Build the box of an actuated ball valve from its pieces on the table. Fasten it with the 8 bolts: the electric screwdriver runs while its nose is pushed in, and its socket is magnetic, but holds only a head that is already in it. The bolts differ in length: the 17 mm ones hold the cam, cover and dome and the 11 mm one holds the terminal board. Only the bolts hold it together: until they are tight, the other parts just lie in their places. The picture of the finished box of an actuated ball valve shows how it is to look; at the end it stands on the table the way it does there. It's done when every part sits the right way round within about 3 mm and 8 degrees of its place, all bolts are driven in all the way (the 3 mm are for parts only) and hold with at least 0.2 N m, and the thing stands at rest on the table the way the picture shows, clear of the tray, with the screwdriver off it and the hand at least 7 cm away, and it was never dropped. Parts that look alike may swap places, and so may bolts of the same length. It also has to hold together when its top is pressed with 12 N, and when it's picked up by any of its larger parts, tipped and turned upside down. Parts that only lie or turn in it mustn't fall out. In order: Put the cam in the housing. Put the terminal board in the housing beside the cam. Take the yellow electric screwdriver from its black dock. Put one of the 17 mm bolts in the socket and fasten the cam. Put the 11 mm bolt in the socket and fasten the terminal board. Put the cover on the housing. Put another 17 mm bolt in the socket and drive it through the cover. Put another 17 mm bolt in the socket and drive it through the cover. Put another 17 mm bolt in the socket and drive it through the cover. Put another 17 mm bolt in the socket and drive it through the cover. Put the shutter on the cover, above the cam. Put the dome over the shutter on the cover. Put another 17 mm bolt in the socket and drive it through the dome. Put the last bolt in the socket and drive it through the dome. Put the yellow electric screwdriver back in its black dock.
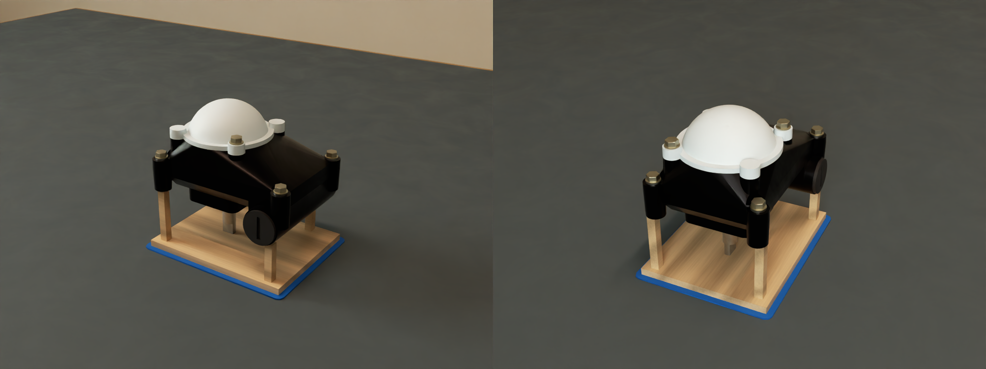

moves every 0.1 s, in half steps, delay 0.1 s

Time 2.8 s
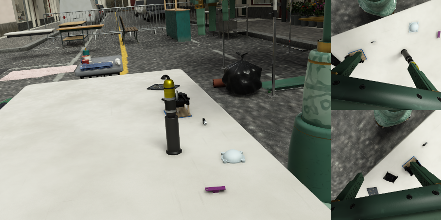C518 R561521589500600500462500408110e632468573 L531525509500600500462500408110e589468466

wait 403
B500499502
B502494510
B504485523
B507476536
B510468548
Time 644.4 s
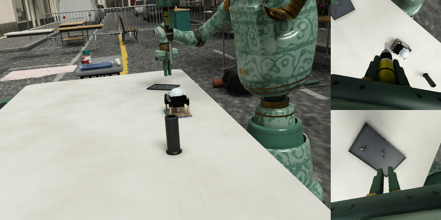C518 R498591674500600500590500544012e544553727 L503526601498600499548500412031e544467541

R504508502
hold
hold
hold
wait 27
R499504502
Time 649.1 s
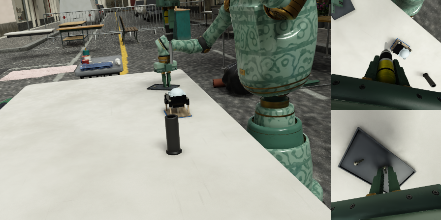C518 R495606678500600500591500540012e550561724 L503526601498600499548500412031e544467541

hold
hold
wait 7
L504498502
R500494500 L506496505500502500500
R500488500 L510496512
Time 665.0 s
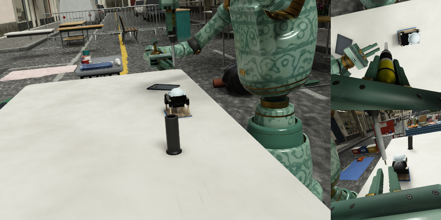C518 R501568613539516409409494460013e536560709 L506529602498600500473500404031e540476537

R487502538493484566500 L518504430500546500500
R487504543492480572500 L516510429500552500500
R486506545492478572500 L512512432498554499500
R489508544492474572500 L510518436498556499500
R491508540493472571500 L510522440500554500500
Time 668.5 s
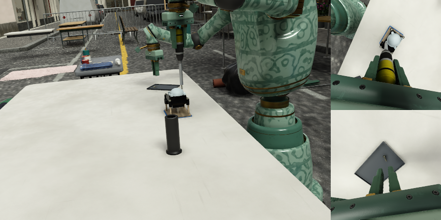C518 R483591683501600499446502584013e541555722 L511543573499600502412500453031e548499510

R500512500
R502504501
hold
hold
hold
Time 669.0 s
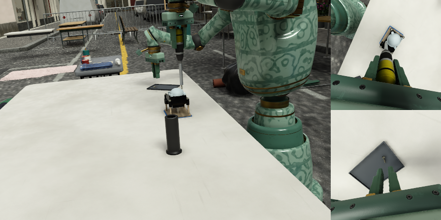C518 R483594683500600500441500580013e542557721 L511543573499600502412500453031e548499510

hold
hold
hold
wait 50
L500498500
L498500499
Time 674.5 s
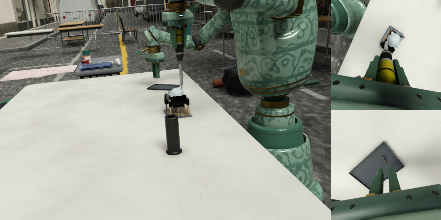C518 R483594683500600500441500580013e542557721 L511543573499600502412500453031e548499510

L496502498
hold
L500500500
hold
L503498499
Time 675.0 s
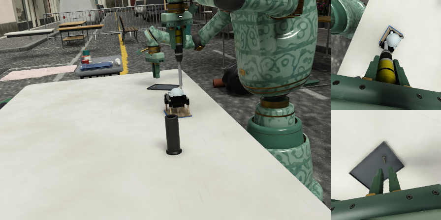C518 R483594683500600500441500580013e542557721 L510543572499600502412500453031e548499510

hold
hold
L502498501
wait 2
L502500501
hold
L502502501
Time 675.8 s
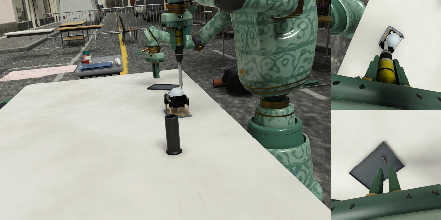C518 R483594683500600500441500580013e542557721 L510544572499600502412500453031e548500510

L503504499
L503506499
L503508499
L503508499
L500496500
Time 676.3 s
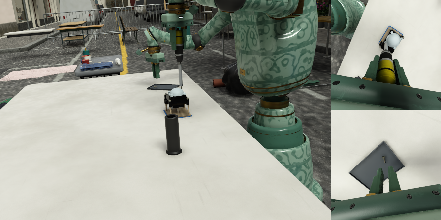C518 R483594684500600500441500580013e542557721 L510544572498600502412499453031e548500510

hold
hold
hold
hold
hold
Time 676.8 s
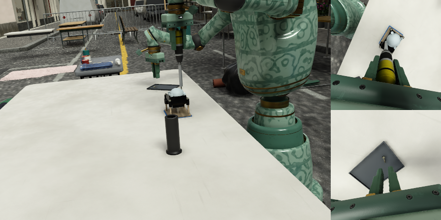C518 R483594683500600500441500580013e542557721 L510544572499600502412500453031e548500510

hold
L503498499
L504500500
hold
L503502499
L500502500
L500502500
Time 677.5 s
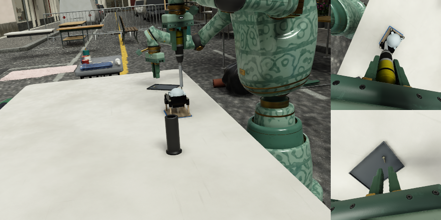C518 R483594684500600500441500580013e542557721 L511545572499600502412500453031e548500510

L502502501
L502502501
L500502500
L501500498
L501500498
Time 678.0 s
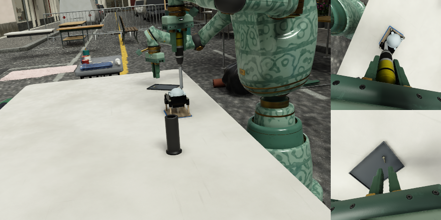C518 R483594683500600500441500580013e542557721 L510546572499600502412500453031e548501510

L503498499
L503498499
hold
L502500501
hold
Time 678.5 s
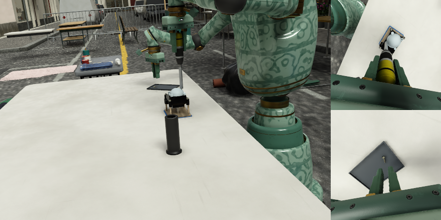C518 R483594684500600500441500580013e542557721 L510546572498600503412500453031e548501509

L500500500
hold
L499500497
hold
L501500498
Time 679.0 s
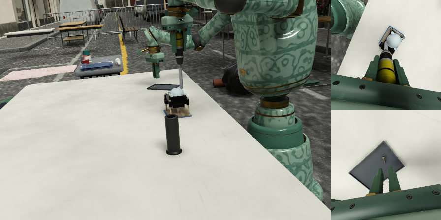C518 R483594684500600500441500580013e542557721 L510546572499600503412500453031e548501510

hold
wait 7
L501504498
L500506500
L500506500
L500506500
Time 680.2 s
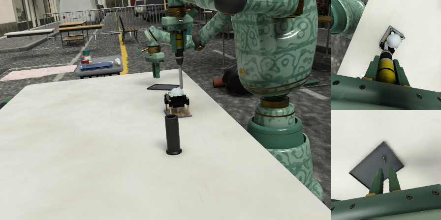C518 R483594684500600500441500580013e542557721 L510547572499600503412500453031e548502509

L501506498
L501508498
hold
hold
L500508500
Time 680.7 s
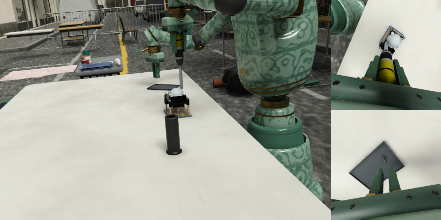C518 R483594684500600500441500580013e542557721 L510547572499600503412500453031e548502509

hold
hold
L501508498
hold
hold
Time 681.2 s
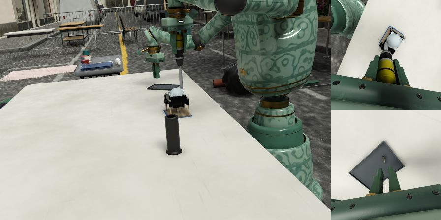C518 R483594684500600500441500580013e542557721 L510547572499600502412500453031e548502509

hold
L500508500
hold
L500508500
L501508498
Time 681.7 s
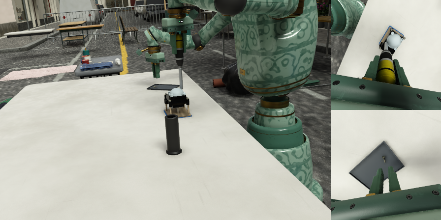C518 R483594684500600500441500580013e542557721 L510548572499600502412500453031e548502510

L501508498
hold
L500508500
L500510500
hold
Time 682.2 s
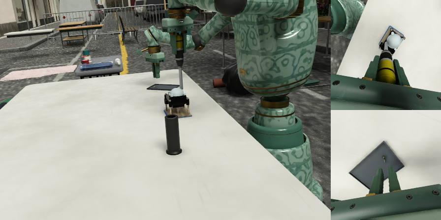C518 R483594684500600500441500580013e542557721 L510548572499600502412500452031e548503509

hold
hold
hold
hold
L501508498
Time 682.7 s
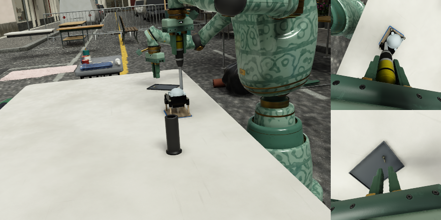C518 R483594684500600500441500580013e542557721 L510548572499600502412500453031e548503510

hold
L500508500
L500508500
hold
L501508498
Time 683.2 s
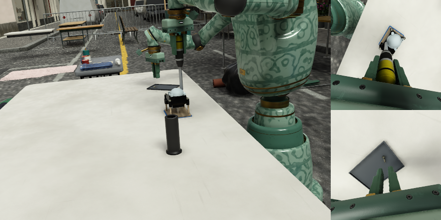C518 R483594684500600500441500580013e542557721 L510549572499600502412500453031e548503510

hold
L500508500
L500510500
hold
L501508498
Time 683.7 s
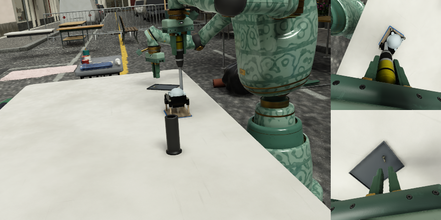C518 R483594684500600500441500580013e542557721 L510549572499600502412500452031e548503510

L501508498500502500500
hold
hold
hold
hold
Le511426501
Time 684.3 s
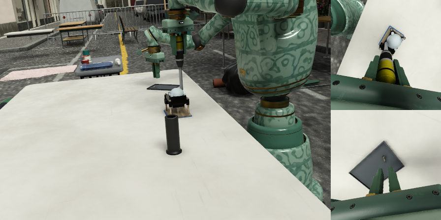C518 R483594684500600500441500580013e542557721 L510549572499600503412500453031e548503509

hold
hold
hold
hold
hold
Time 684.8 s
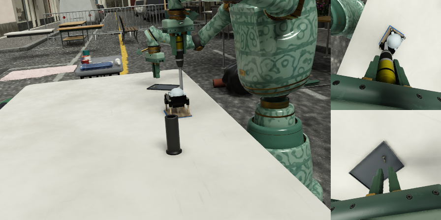C518 R483594684500600500441500580013e541557722 L510549572499600503412500453031e550494509

hold
hold
hold
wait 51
R498506499 L501504498
R496516498 L501500498
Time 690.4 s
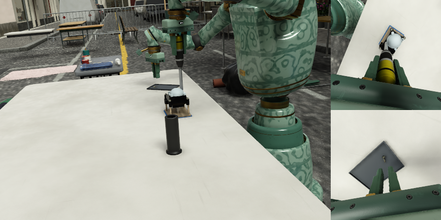C518 R483594684500600500441500580013e541557722 L510549572498600503412500453031e550494509

R498530495 L501496498
R496540494 L501492498
R498538495 L501490498
R501526498 L501486498
R503516499 L503478499
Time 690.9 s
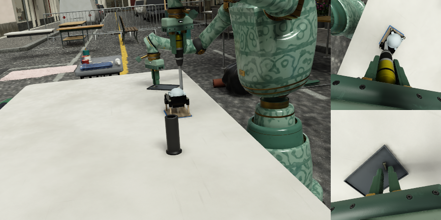C518 R482603682501600500441500580013e543561718 L510547572499600503412501453031e550493509

R502510496 L504472500
R501506498 L501464503500490500500
R502506501 L499458506500476500500
R502504501 L498458517500458500500
R500504500500502500487 L496462525500442500500
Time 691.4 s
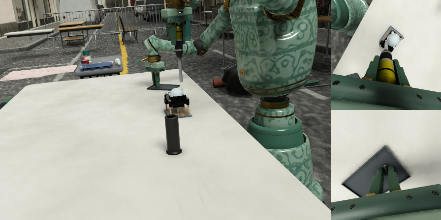C518 R482606682500600500441500580013e544563717 L510538573499600502419500442031e551486511

R500502500e505500491 L494468533498434499500
L493474539500432500500
L495478545499430502500
L496482547500430500500
L492482550500432500500
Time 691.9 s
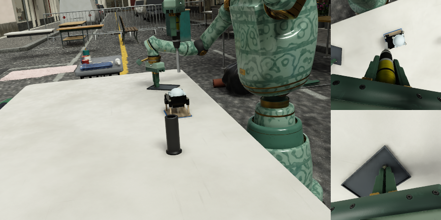C518 R482606682501600500441500581003e545563716 L509531583498600500470499405031e550473522

L493484553501434503500
L494484551501438503500
L493484548499442502500
L494486542500452500500
L495486536502462501500
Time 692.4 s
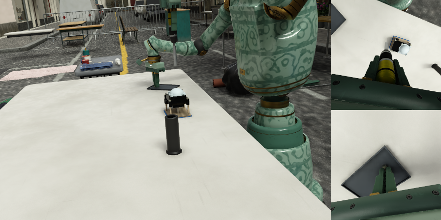C518 R482606682500600500441500581003e544563716 L506528597498600498529499404031e548462538

L496486525501474503500
L500488518499486502500e497500514
L503492513500492500500
L501496507e493510501
L500496504502498501500
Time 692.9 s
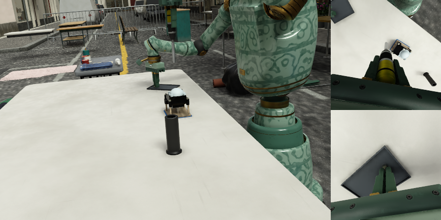C518 R482606682500600500441500581003e544563716 L506525603498600498546499411031e548460545

hold
hold
L503498499
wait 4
R502498501
R502494501
R502488501
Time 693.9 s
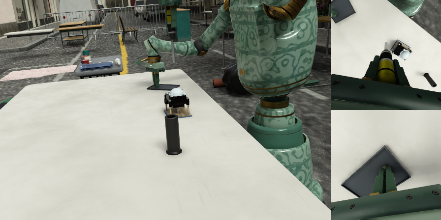C518 R482606682500600500441500581003e544563716 L505526603497600499546500411031e547461545

R502480501
R501474498498506499500
R500472496495522497500
R501470489490540493500
R505470482486556488500
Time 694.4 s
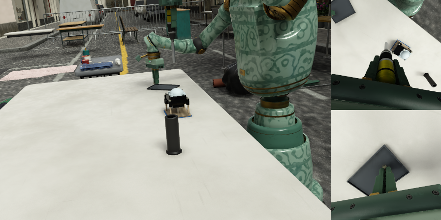C518 R482601682501600498448502585003e543560718 L505526603497600499546500411031e547461545

R507472477482568486500
R509474473482572482500e495484509
R510474471484570478500
R510476467485570477500
R511478465487570473500
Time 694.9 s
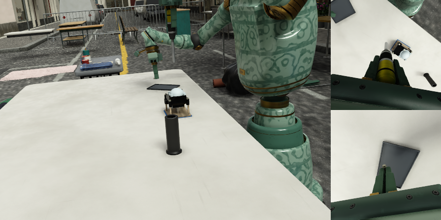C518 R484593675509598480508519598003e540555721 L505525603497600499546500411031e547461545

R510482467488570471500
R510482467490568468500
R511482465489566465500e496494503
R510482463490566463500
R510484463491564460500
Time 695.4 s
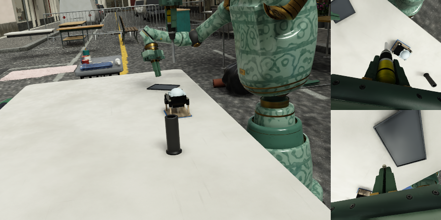C518 R486588666517591461571516568003e538551723 L505526603497600499546500411031e547461545

R510482463495562457500
R513482462494562454500
R513482462495560453500
R510482463496556451500
R510482463497554449500e496502494
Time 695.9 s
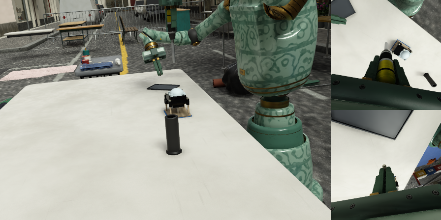C518 R489584655524579444597481515003e537549723 L505526603497600499546500411031e547461545

R511484461498554447500
R511486461500552444500
R510484463501548442500
R510480463501546442500
R513480462502544440500
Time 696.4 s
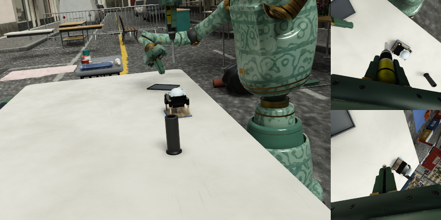C518 R492580644530565430570435470003e536549722 L505526603497600499546500411031e547461545

R515482463501540437500
R513482462502538436500
R512482459504536435500
R514486460505534433500
R513488462503530432500
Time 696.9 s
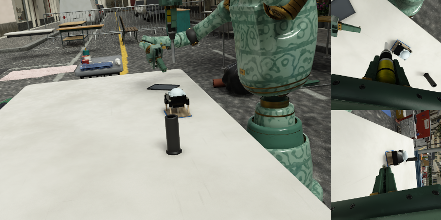C518 R495575633535547419506412452003e534549721 L505526603497600499546500411031e547461545

R513486462504528430500
R513484462506524431500
R512484463507522429500e500516482
R511486465505520428500e509536473
R512488463505516428500e514546464
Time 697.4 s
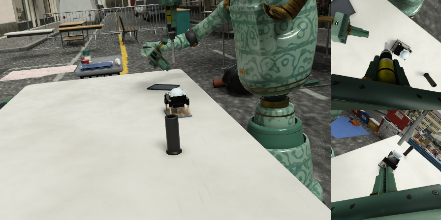C518 R498571623538527412440435454003e533551717 L505525603497600499546500411031e547461545

R511490461507512429500e513544462
R513492462507510434500e516542461
R516494465505508442500e519540463
R516496465504504457500
R515498467503502472500e507516477
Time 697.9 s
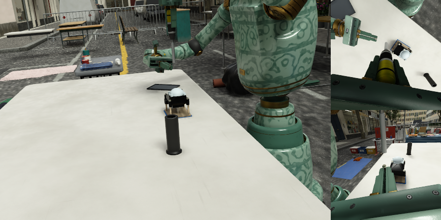C518 R501569613539508408409488460003e538562707 L505525603497600499546500411031e547461545

R512498472
R510498480
R506500488
R502500492
hold
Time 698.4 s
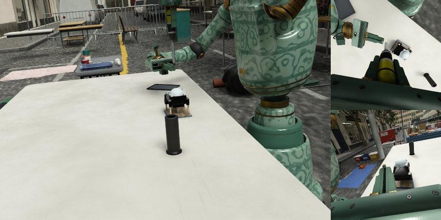C518 R504569606539504408408500461003e538565703 L505526603497600499546500411031e547461545

hold
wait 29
L497500505
L495502511498500499500
L495502511
L495502509
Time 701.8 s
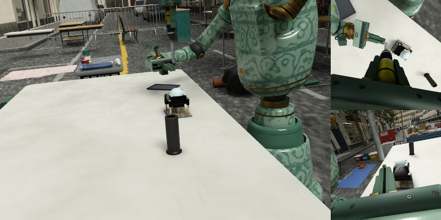C518 R504569605539504408408500461003e538565702 L505526604498600498546500411031e547462546

L497502505
L499502502
L500504500
L500504500
L502502501
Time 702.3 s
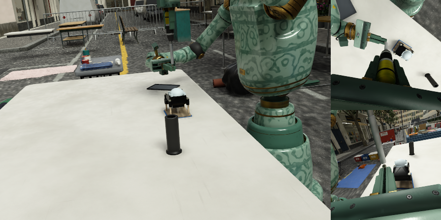C518 R504569605539504408408500461003e538565702 L504527606498600498546499411031e546463548

L502502501
L502502501
hold
L502500501
hold
L500500500
hold
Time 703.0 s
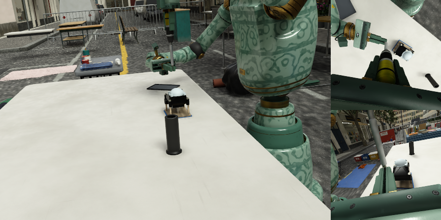C518 R504569605539505408408500461003e538565702 L503529606498600498546499411031e545463548

R502496501498500499500 L499502502
hold
L501500503
L501500503
R503496499502500501500
